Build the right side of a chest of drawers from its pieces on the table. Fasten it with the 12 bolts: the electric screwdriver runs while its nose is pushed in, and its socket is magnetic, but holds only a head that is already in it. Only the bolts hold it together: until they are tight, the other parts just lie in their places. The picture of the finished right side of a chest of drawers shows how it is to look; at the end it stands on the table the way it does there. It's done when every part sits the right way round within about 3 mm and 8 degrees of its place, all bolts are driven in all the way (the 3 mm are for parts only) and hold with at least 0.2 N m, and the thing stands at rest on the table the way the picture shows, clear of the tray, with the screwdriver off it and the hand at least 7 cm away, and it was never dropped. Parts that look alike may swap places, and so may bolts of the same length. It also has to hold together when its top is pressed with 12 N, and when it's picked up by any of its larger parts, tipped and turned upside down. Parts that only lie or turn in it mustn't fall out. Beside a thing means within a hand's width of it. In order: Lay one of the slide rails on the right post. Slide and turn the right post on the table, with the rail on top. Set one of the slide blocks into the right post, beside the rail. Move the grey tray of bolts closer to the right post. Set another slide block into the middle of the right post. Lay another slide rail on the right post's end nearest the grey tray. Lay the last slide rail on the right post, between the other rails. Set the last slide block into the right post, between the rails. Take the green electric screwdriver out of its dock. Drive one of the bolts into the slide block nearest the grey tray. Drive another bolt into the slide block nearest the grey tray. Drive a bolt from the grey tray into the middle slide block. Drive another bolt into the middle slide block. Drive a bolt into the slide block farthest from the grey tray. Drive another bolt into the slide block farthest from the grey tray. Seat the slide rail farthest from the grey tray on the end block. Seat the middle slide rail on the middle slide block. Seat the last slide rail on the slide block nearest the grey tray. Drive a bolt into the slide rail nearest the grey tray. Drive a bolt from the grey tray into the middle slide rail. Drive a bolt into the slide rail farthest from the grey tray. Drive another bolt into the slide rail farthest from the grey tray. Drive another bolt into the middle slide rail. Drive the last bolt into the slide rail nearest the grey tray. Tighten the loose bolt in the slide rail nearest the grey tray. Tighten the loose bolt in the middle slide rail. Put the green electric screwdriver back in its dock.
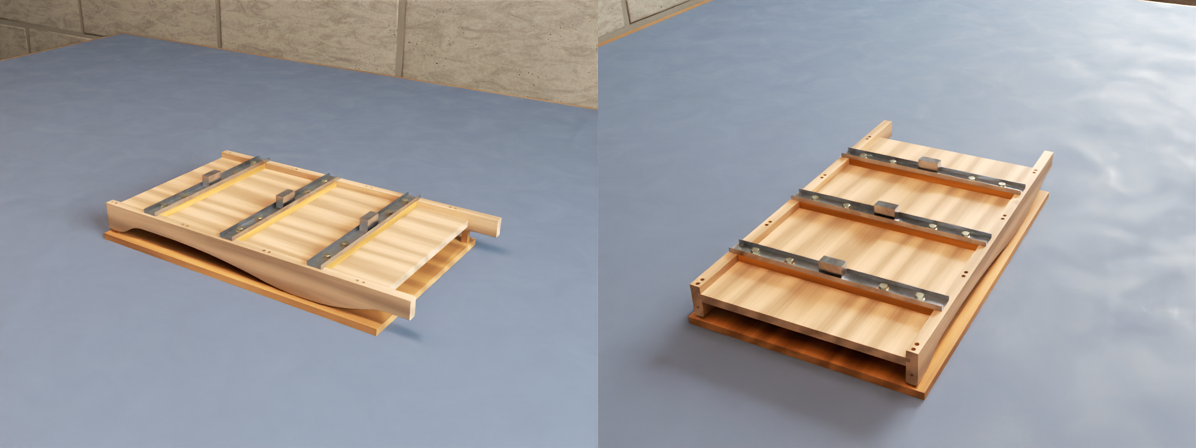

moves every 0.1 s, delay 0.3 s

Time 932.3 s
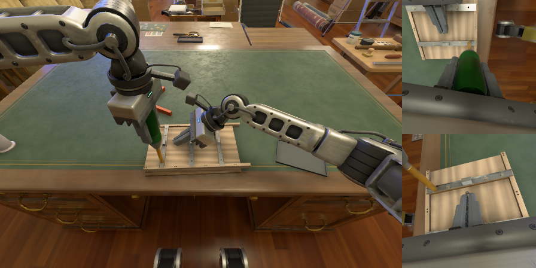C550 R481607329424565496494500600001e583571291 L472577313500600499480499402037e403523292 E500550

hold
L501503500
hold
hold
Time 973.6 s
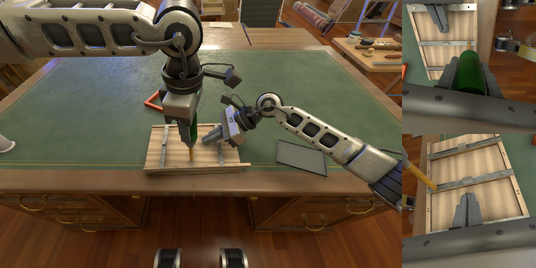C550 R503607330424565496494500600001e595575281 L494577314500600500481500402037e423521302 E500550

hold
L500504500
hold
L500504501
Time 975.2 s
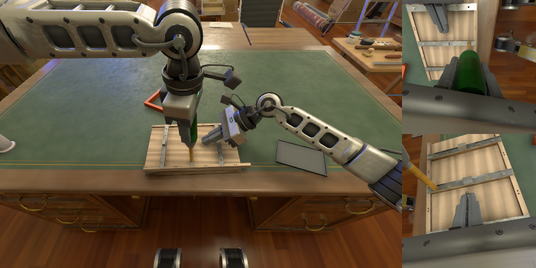C550 R503607330424565496494500600001e595575281 L494577314500600500481500402037e423521302 E500550

L500504500500501500500
hold
hold
hold
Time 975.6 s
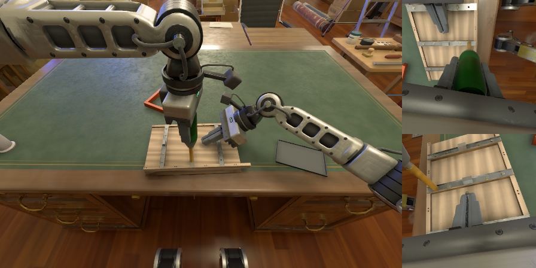C550 R503607330424565496494500600001e595575281 L494577314500600500481500402037e423521302 E500550

hold
hold
hold
hold
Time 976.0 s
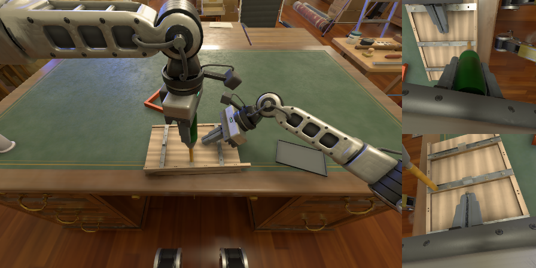C550 R503607330424565496494500600001e595575281 L494578314500600500480500402037e423521302 E500550

hold
hold
hold
hold
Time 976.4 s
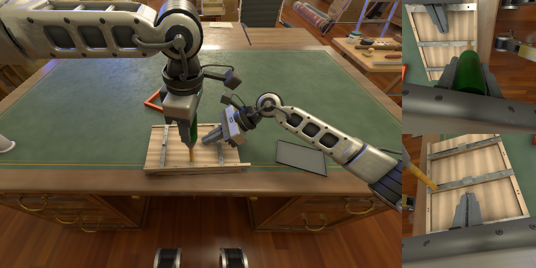C550 R503607330424565496494500600001e595575281 L494578314500600500480500402037e423521302 E500550

hold
hold
hold
hold
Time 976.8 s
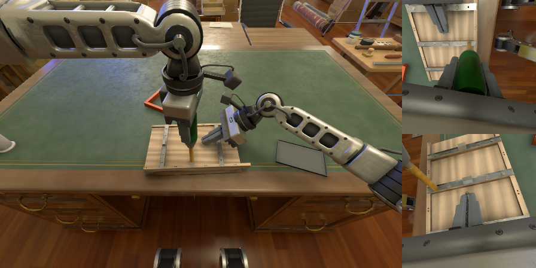C550 R503607330424565496494500600001e595575281 L494578314500600500480500402037e423521302 E500550

hold
hold
hold
hold
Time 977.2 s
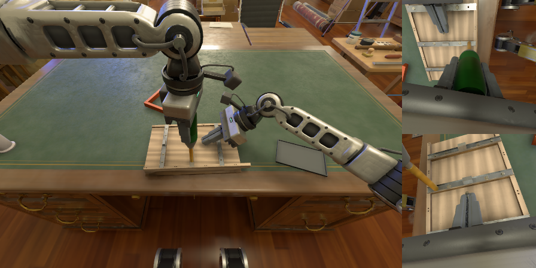C550 R503607330424565496494500600001e595575281 L494578314500600500480500402037e423521302 E500550

hold
R499502501 L500503500
R499505501 L499501500
R499506501 L500500500
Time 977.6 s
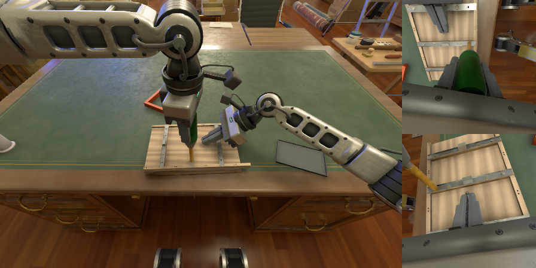C550 R503607330424565496494500600001e595575281 L494578314500600500480500402037e423521302 E500550

R500506501 L500500500
R500504500 L500499500
L500498500
L500497500
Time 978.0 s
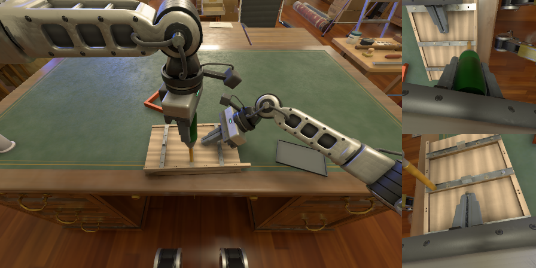C550 R503608330424565496494500600001e595575280 L494577314500600500480500402037e423521302 E500550

L501493500
L501489500
L502486501
R501499500 L505482505
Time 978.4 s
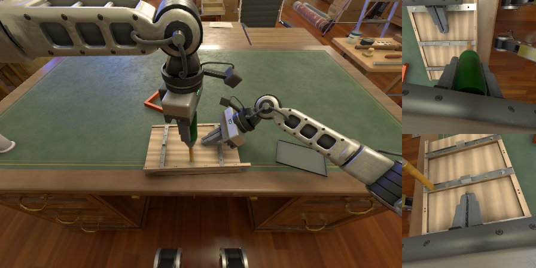C551 R503608330423564496494500600001e595575280 L494576314500600500480500402037e423521302 E500550

R502494499 L510476510
R504486500500500501500 L518471516
R506481501500499504500 L526469522
R510479501499498507500 L529472526501500500500
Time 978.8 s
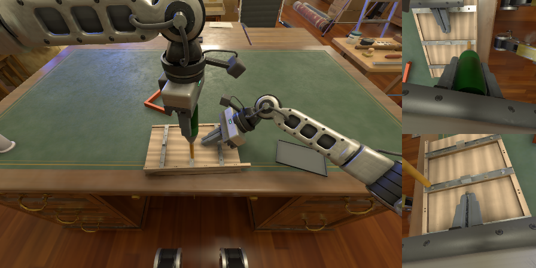C551 R503608330424565496494500600001e595575280 L496570315500600500480500402037e426517302 E500550

R514480501499497510500 L527477526
R516483501498497514500 L521482522
R516488502497496516500 L514488516
R518491503498496517500 L508493510
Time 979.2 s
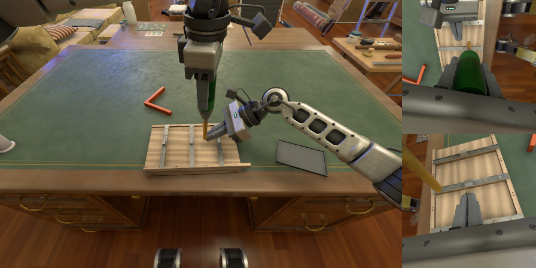C551 R505601330420560495493500600001e597574280 L505559324500600500480500402037e436512304 E500550

R518492502498496518500
R516492501498496517500 L500498501
R510493500498496514500
R504495500499497511500
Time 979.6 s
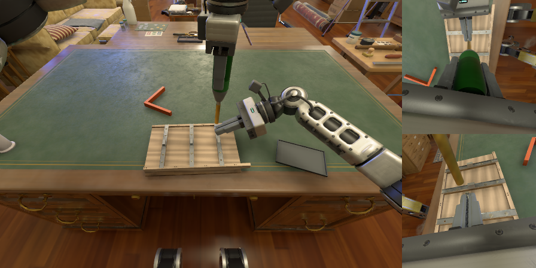C551 R513595331409541488488501599001e599576276 L512553331500600500480500402037e446510304 E500550

R497498499499498507500
R494500499499499504500
R492501498
R495502499
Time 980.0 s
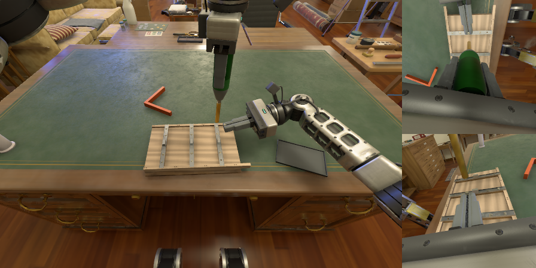C551 R518592332404520482482500598001e597579274 L512553331500600500480500402037e446510304 E500550

R497501499
hold
R500500500
hold
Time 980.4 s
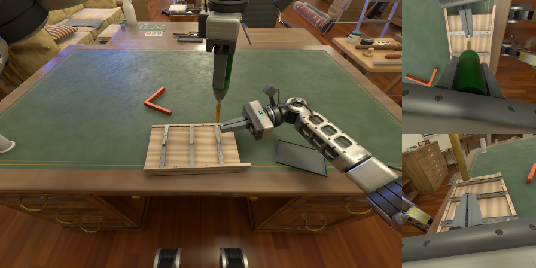C551 R515592331403516481481501598001e595581274 L512553331500600500480500402037e446510304 E500550

hold
hold
hold
hold
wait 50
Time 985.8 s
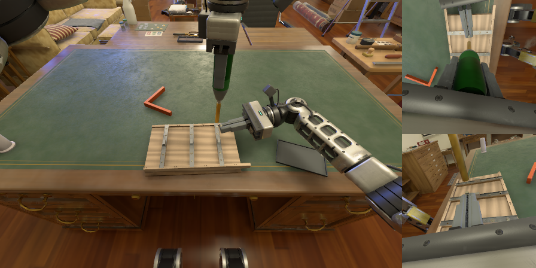C551 R515593331403516481481501598001e595581274 L512553331500600500480500402037e446510304 E500550

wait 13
L501500500
L503501499
L506503499
L507504500
L506504501
L504503500
R500499500 L502502499
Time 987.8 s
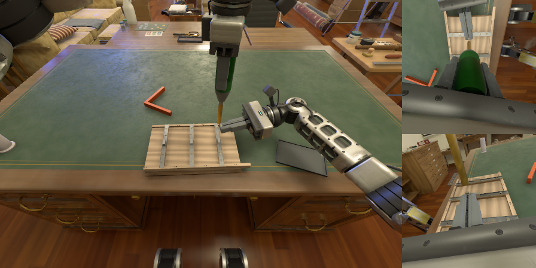C551 R515593331403516481481501598001e595581274 L514554331500600500480500402037e447510304 E500550

L501502499500499500500
L500501500500493500500
L500500500500485500500
L499500500500481499500
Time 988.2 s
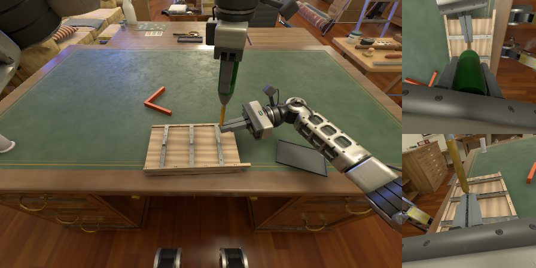C551 R515592331403516481481501598001e595581274 L515556331500600500481500402037e449511304 E500550

L499500499500481499500
L500500499500481500500
L501500499500481501500
L501500500500481500500
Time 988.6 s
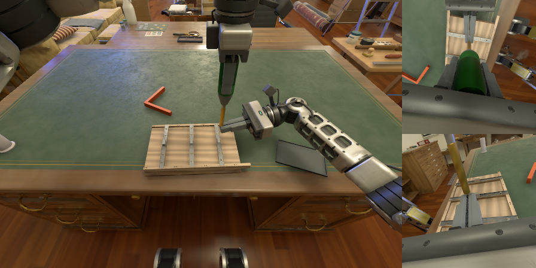C551 R515592331403516481481501598001e595580274 L515557331501600500503500400037e448511304 E500550

L500500501500481500500
L500499501500481500500
L499499500501481500500
L499500499501481500500
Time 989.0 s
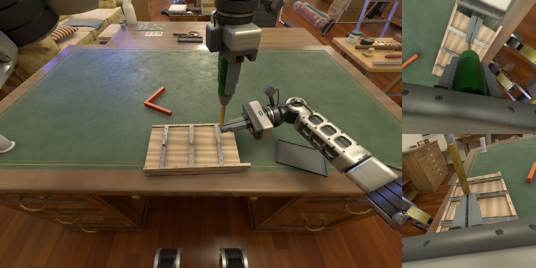C551 R515593331403516481481501598001e595580274 L515557331501600501531500405037e448511304 E500550

L500500499500481500500
L501499499500481500500
L501499500500480500500
L500499500500480500500
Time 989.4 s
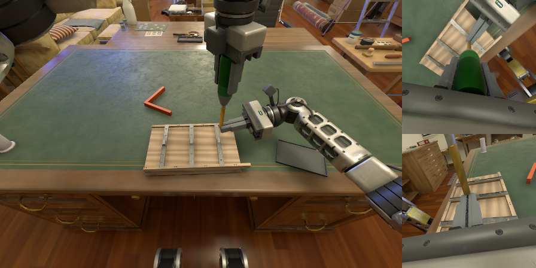C551 R515592331403516481481501598001e595580274 L515557331501600501557500418037e448510304 E500550

L500499500501481500500e500494498
L500499499501481500500
R500500499 L500498499500481500500
L500498499500481500500
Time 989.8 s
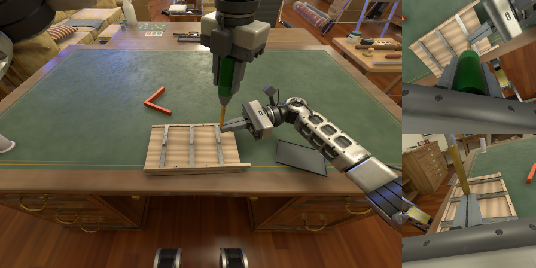C551 R515592331403516481481501598001e595580274 L515557331501600501579500439037e448509303 E500550

L500498500500482500500
L501499500500488500500
L501500500
hold
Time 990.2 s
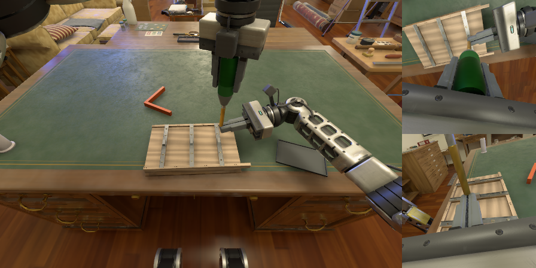C551 R515592331403516481481501598001e595581274 L515557331501600501593500464037e448507303 E500550

hold
hold
hold
hold
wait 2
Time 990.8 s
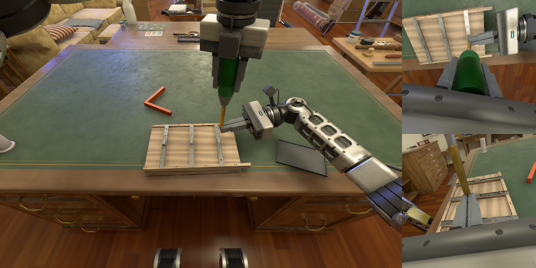C551 R515592331403516481481501598001e595581274 L515557331500600501595500470037e449507303 E500550

hold
hold
R500500500500500500515
hold
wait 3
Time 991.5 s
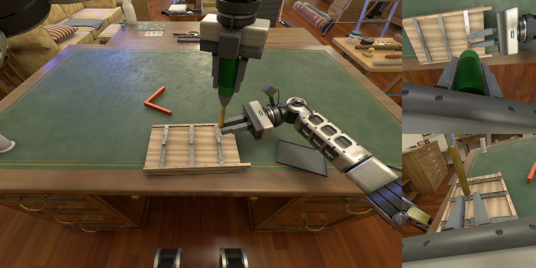C551 R515592331403516481481501598015e595581274 L515557331500600501595500470037e449507303 E500550

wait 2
R503500500
R507499500500500500503
R512499501501501498500
R516499501501501496495 L500498499
R517501501501502493500 L500499498
R516503501501503489493 L500501496
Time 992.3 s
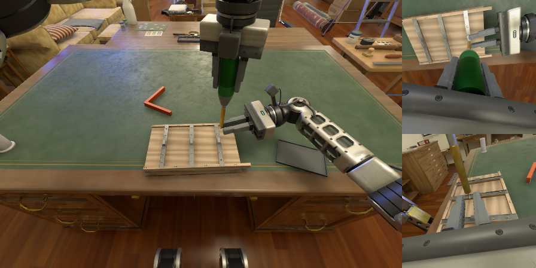C551 R517592331403517481481501598018e596580274 L515557331500600501595500470037e449507303 E500550

R513504501502503486500 L501505490
R511505500502503484500 L501510484
R510506499502504482500 L500514479
R511506500502504482500 L500517476
